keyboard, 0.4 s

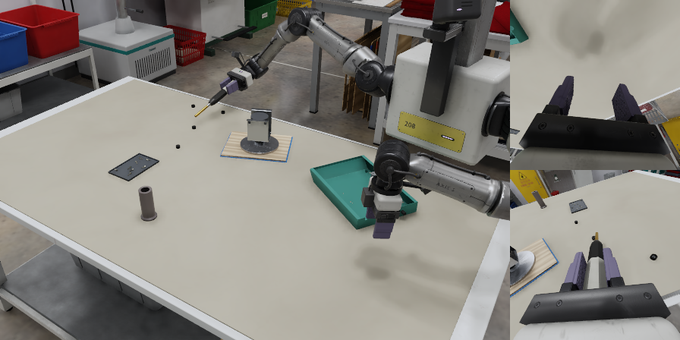R -119 786 1862, -72 24 -66, -68 0 74, 28. L 287 733 922, -5 100 0, 3 0 -100, 64. Base. Camera 899, 0 53 85, 100 1 0

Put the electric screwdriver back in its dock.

R> r1 x28 B 2 0 0.0
